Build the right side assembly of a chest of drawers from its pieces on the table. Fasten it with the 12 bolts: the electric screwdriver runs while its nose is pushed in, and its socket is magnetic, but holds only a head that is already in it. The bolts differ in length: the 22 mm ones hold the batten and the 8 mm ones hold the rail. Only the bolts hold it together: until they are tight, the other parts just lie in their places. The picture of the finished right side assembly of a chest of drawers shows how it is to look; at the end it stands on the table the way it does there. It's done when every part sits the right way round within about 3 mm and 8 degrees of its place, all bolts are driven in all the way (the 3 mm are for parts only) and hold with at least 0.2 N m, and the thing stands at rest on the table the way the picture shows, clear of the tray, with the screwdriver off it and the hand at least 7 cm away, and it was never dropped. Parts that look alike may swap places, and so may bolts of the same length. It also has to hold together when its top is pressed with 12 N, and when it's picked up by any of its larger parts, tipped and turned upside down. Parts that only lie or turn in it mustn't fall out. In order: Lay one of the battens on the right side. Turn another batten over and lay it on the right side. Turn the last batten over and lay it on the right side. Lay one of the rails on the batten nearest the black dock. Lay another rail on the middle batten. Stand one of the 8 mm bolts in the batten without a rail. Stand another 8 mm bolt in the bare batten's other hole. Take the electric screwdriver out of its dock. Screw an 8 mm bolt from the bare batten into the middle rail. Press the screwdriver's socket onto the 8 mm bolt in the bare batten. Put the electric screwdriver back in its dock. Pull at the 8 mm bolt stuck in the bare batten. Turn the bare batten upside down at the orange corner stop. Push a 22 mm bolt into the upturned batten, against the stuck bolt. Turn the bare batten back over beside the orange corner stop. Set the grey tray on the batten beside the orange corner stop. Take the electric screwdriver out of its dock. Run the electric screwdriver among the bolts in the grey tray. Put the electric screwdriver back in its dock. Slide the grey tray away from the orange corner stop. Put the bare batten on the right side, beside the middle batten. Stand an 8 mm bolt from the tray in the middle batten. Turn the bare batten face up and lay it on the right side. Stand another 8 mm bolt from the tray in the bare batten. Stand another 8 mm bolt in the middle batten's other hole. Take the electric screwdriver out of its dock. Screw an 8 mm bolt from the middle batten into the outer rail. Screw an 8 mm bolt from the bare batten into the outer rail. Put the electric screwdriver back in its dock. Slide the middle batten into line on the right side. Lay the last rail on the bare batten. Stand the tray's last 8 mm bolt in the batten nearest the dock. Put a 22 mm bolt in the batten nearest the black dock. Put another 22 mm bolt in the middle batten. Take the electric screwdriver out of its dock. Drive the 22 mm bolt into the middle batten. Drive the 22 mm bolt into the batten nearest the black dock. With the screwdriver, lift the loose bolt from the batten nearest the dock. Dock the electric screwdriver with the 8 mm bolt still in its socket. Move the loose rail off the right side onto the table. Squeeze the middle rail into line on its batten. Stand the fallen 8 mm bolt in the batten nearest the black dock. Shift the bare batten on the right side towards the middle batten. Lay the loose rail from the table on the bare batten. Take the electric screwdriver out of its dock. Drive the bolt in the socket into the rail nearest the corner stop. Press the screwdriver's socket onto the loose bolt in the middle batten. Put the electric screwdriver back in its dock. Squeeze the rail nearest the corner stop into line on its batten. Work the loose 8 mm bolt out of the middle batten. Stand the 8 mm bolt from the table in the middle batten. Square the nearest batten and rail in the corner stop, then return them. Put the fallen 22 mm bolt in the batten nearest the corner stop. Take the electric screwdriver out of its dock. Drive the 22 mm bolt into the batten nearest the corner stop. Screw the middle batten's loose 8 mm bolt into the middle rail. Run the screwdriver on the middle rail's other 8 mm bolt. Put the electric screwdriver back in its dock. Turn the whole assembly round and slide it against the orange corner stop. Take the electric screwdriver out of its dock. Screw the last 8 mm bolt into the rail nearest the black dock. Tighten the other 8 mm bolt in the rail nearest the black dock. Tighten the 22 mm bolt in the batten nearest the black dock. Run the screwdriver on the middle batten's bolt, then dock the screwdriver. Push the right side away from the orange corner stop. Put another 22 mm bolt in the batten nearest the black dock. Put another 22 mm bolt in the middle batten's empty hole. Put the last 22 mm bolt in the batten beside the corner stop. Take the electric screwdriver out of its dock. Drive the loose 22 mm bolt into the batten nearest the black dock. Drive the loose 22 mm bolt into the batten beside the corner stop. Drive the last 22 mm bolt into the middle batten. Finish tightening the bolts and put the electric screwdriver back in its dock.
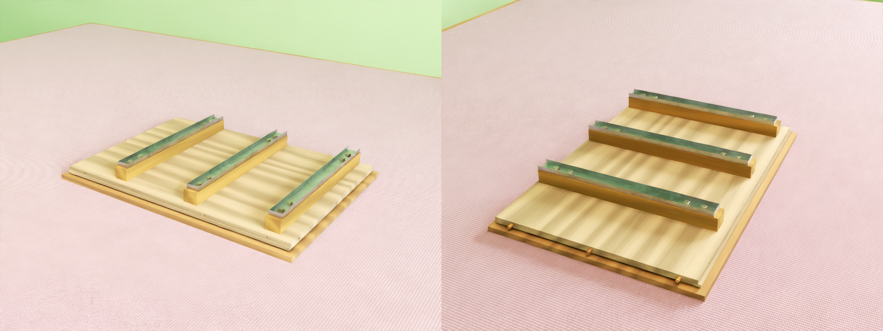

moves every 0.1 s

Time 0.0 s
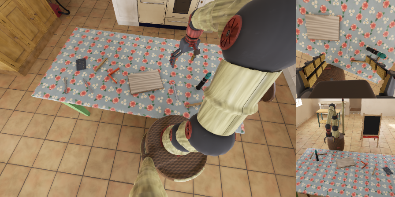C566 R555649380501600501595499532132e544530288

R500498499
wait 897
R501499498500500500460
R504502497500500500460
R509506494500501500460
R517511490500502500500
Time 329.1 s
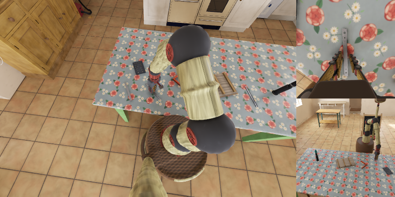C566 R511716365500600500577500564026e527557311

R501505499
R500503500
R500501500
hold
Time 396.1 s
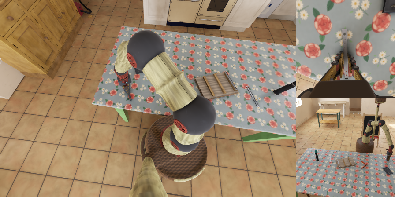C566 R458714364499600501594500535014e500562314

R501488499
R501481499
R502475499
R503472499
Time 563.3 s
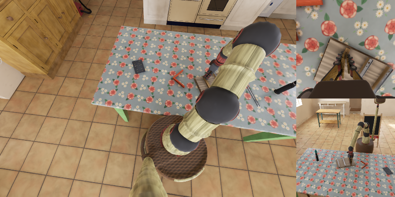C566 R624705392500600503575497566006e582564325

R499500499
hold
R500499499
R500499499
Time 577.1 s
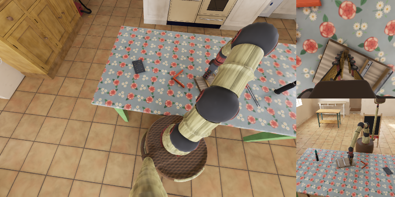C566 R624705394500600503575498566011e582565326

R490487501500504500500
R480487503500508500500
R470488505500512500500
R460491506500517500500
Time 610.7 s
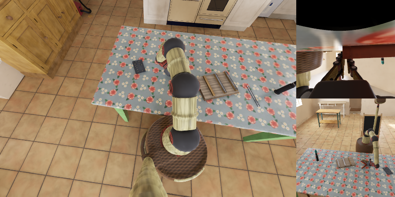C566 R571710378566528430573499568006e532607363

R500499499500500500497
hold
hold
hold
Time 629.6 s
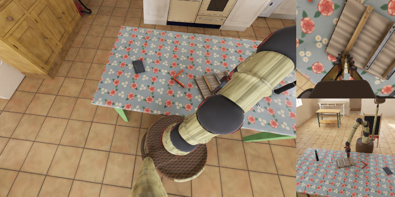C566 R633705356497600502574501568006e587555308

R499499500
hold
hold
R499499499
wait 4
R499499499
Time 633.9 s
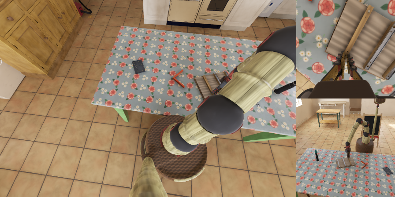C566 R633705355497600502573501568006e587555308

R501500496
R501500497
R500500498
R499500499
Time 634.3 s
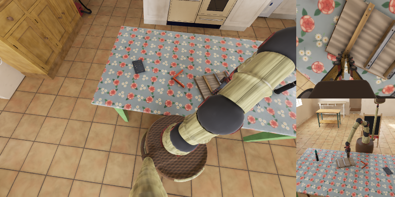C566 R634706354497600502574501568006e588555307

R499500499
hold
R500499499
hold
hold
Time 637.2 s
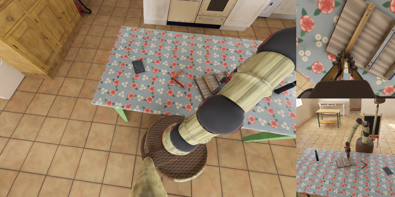C566 R634706354497600502573501568011e588555308

hold
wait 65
R500497499
R500494500
R500489500
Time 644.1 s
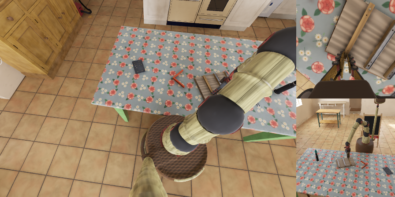C566 R634705354497600502574501568011e588555307

R499484499
R499482499
R500481499
R500485499
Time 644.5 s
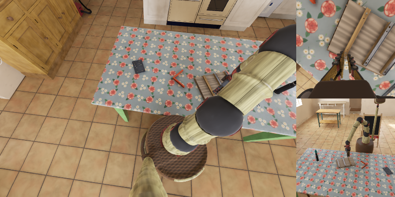C566 R634699354497600502574501568011e585551305

R500489499
hold
hold
R499498499
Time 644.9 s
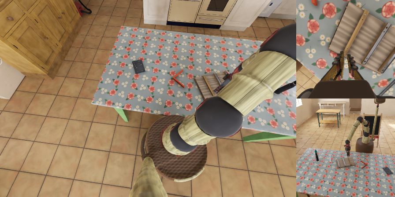C566 R634696354497600502574501568011e584550304

hold
hold
hold
B498497500
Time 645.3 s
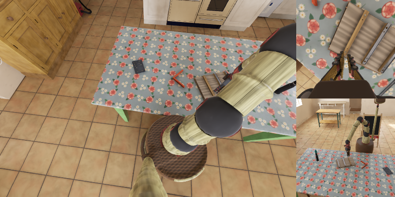C566 R634696354497600502574501568011e584550304

B495491500
B492485500
B489480500
B486475500
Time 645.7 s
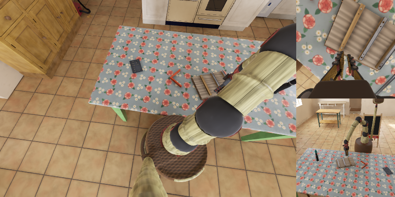C566 R634696354497600502573501568011e583550304

B483470500
B480465500
B478462500
B477459500
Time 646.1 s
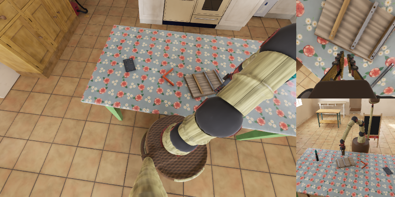C566 R634696354497600502574501568011e582550305

B476456500
B475455500
B474455500
B474455499
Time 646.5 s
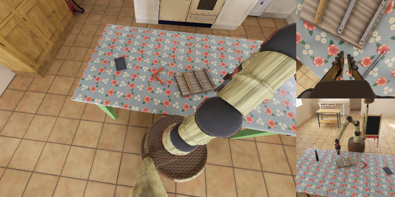C566 R634696354497600502574501568011e581550305

B475456499
B476458500
B478460500
B480463500
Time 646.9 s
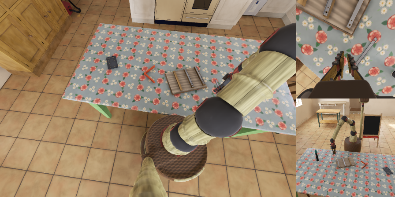C566 R633696355497600502574501568011e581550305

B482467500
B484472500
B487477500
B490483500
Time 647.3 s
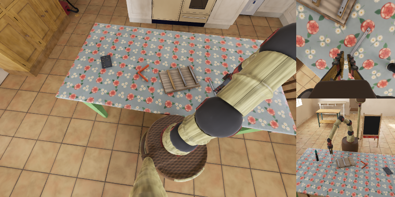C566 R633696355497600502574501568011e582550304

B493489500
B497494500
hold
hold
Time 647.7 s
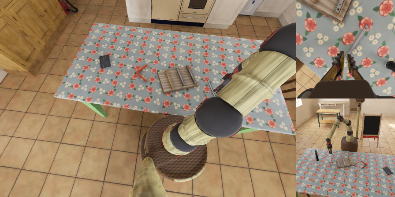C566 R633696355497600502573501568011e584550304

hold
hold
hold
hold
hold
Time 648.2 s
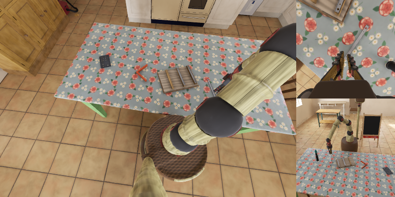C566 R634696354497600502573501568011e584550304

hold
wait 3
R499496499
R499493499
R501487500500502500500
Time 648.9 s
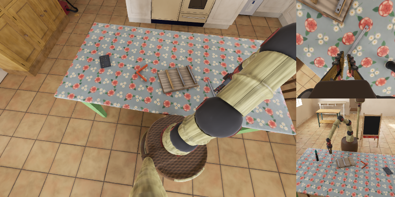C566 R634695354497600502574501568011e584550304

R504482501500504500540
R509476502500509500540
R515472504500515500540
R521470507500522500540
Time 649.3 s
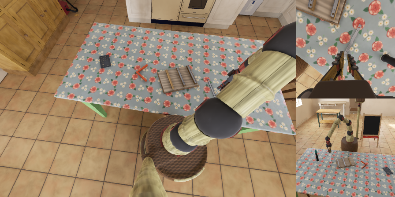C566 R638686356497600502582501557015e582547301

R525470509500527499540
R528470511499531499532
R528469512499532500500
R529469511500532500500
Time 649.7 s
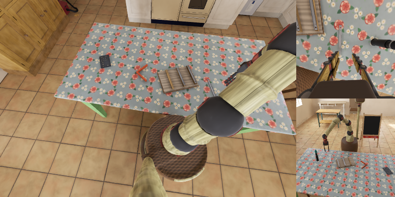C566 R649674361499600502599501517051e585546302

R529469510500532499500
R529469510499533499500
R528468512499533499500
R528469513500532499500
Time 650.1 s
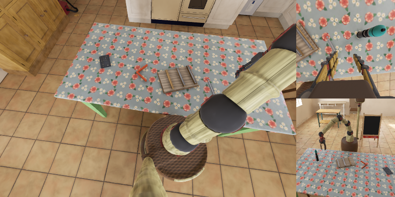C566 R662661366500600502595500469056e588547303

R528470513500532500500
R529472512499532500500
R531474512499532500500
R533479512500532499500
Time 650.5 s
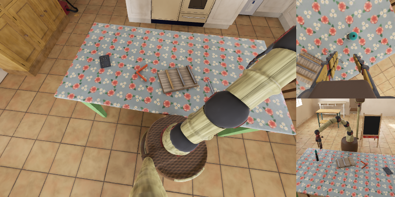C566 R675649372501600501570500429056e595552307

R533486512500532499500
R530495511500529500500
R526502510500524500500
R520504507500518500500
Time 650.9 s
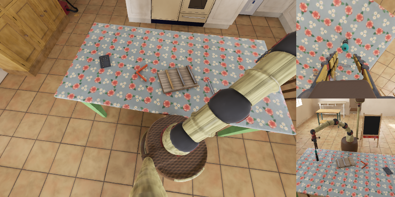C566 R688647377501600500534500406056e605561313

R513502503500512499500
R506500500500506499500
R501499499
hold
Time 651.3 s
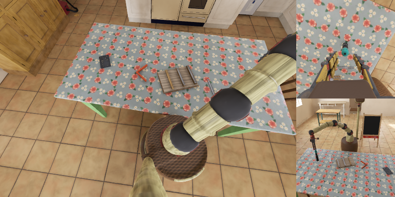C566 R691648378501600499523499403056e608565315

hold
hold
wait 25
R499499499
R499502499
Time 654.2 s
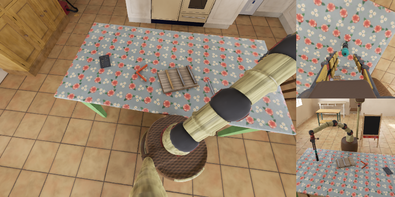C566 R691648378501600500524499403056e608565315

R499506499
R499511499
R498516499
R498521499
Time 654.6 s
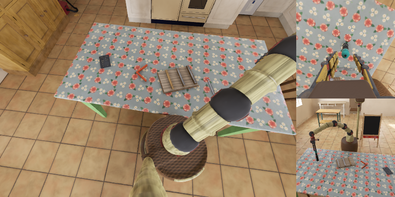C566 R691655378501600499524499403056e608566315

R498525498
R499527498
R499529498
R499529498
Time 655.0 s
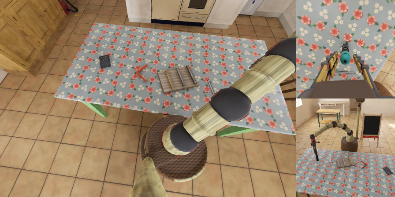C566 R691667378501600499524499403056e610569317

R499527499
R499525499501500500490
R499522499
R499518499
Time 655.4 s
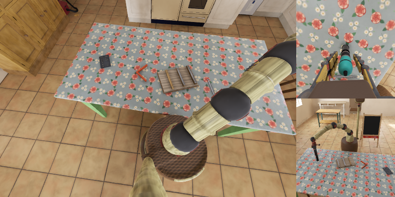C566 R691678378501600500524500403056e611573318

R499514499
R499509498
R499504498
R500501498
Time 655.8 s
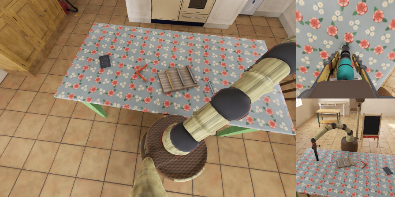C566 R691683378501600500524500403046e612575318

hold
hold
R499497499500500499460
R499497499500500500460
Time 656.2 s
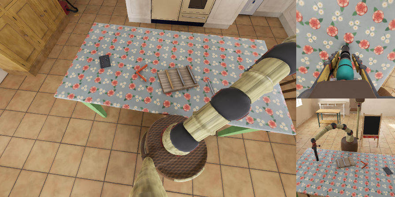C566 R691683378501600500524500403046e612575318

R499498499500500500460
hold
R499498499500500500462
hold
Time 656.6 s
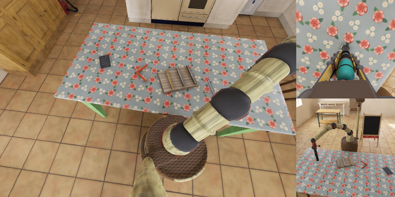C566 R691683378501600500524500403034e612576318

hold
hold
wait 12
R499497498
R499494498
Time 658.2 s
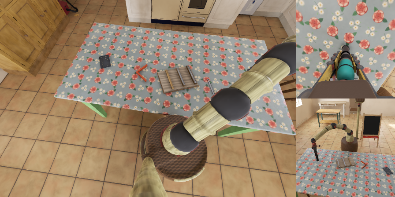C566 R691683378501600500524500403034e612575318

R499490498
R499485498
R500481498
R500477499
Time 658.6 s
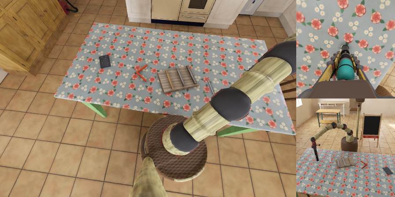C566 R691677378501600500524500403034e611573318

R500472499
R499469499
R498466499
R498465500
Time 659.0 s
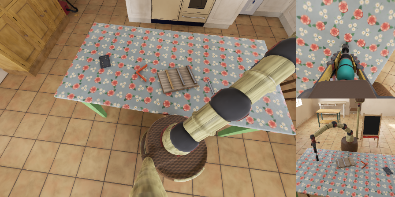C566 R691667378501600500524500403034e609569316

R499466500
R499468499
R499471498
R499475498
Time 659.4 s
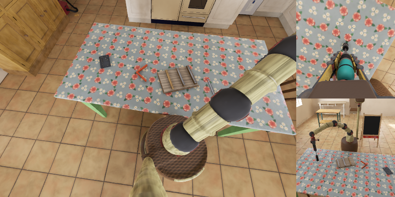C566 R691653378501600500524500403034e608566315

R499481498
R499486499
hold
hold
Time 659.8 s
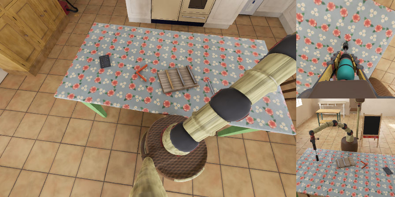C566 R691649378501600500524500403034e607565315

hold
hold
R499496498
hold
hold
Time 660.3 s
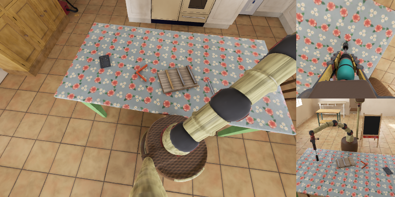C566 R691649378501600500524500403034e607565315

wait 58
R496498498
R491499498
R483500498
R474501497
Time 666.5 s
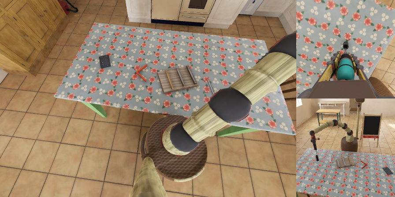C566 R687650378501600500524500403034e604562314

R463502497
R454502496
R449503496500500500500
R447505497
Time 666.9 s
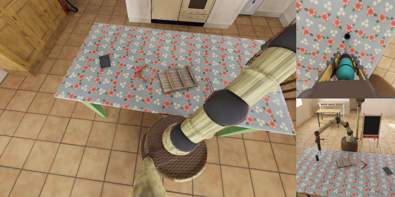C566 R669653377502600500524500403034e593552310

R447506497
R447505496
R447504495
R446503495
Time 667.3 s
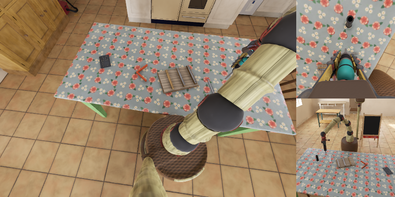C566 R647656376502600500524500403034e580544305

R446504495
R447504495
R447506495
R448506496
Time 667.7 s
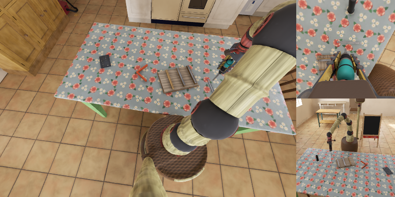C566 R625659374502600500524500403034e569539301

R448506497
R448505498500500500500
R447506497
R448505495
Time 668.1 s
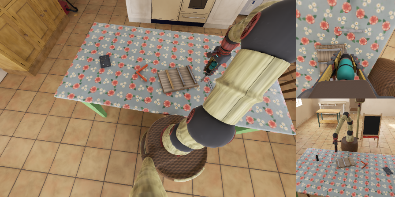C566 R603663373503600500524499403034e559536297

R448505494
R447506494
R447506495
R447506495
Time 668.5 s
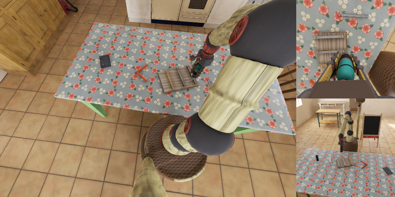C566 R581667371503600500524500403034e551534293

R448506496
R451506497
R457506498
R467505499
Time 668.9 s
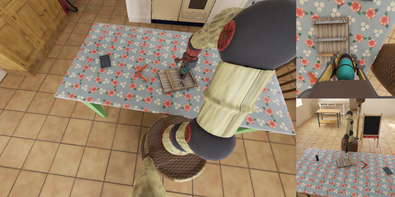C566 R560671370503600500524500403034e546534291

R478505498
R488504499
R495503500
R499501500
